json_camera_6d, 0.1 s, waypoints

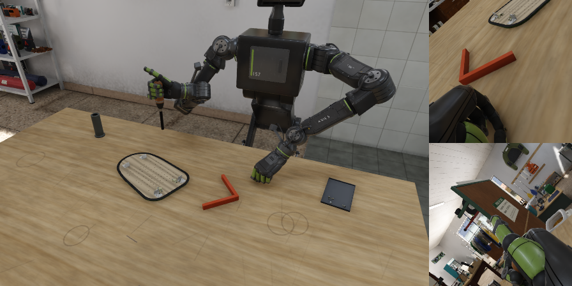R -243 -191 1054, -60 34 -73, -79 -43 44, 0, tips 66 95 80, 21 32 67, 6 29 60, -11 27 59, -29 44 73. L 178 144 1137, -7 77 64, 87 -27 42, 0, tips 18 -40 105, 19 -54 107, 7 -45 63, -10 -43 57, -22 -42 51. Base. Camera 728, 0 -84 -54
{"right": {"position": [-0.243, -0.191, 1.054], "rotation": [0.166, -0.834, -0.526, -0.786, -0.434, 0.440], "gripper": 0.000, "thumb": [0.066, 0.095, 0.080], "index": [0.021, 0.032, 0.067], "middle": [0.006, 0.029, 0.060], "ring": [-0.011, 0.027, 0.059], "little": [-0.029, 0.044, 0.073]}, "left": {"position": [0.178, 0.144, 1.137], "rotation": [-0.496, -0.582, 0.644, 0.865, -0.271, 0.421], "gripper": 0.000, "thumb": [0.018, -0.040, 0.105], "index": [0.019, -0.054, 0.107], "middle": [0.007, -0.045, 0.063], "ring": [-0.010, -0.043, 0.057], "little": [-0.022, -0.042, 0.051]}, "base": [0.000, 0.000, 0.000]}

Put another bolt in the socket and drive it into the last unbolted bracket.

{"right": {"position": [-0.243, -0.191, 1.054], "rotation": [0.165, -0.833, -0.528, -0.788, -0.434, 0.438], "gripper": 0.000, "thumb": [0.064, 0.095, 0.082], "index": [0.021, 0.033, 0.063], "middle": [0.005, 0.033, 0.059], "ring": [-0.012, 0.030, 0.055], "little": [-0.029, 0.045, 0.073]}, "left": {"position": [0.178, 0.130, 1.127], "rotation": [-0.496, -0.583, 0.644, 0.865, -0.269, 0.423], "gripper": 0.000, "thumb": [0.018, -0.042, 0.104], "index": [0.019, -0.052, 0.106], "middle": [0.007, -0.044, 0.066], "ring": [-0.010, -0.043, 0.059], "little": [-0.021, -0.041, 0.053]}, "base": [0.000, 0.000, 0.000]}
